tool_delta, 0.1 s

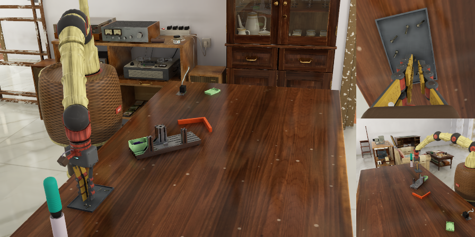R -332 776 1213, 1 100 1, 87 0 -50, 10. Base. Camera 809, -2 39 92, 100 4 0

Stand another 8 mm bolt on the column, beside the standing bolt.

R501500508500500498501 B500500500
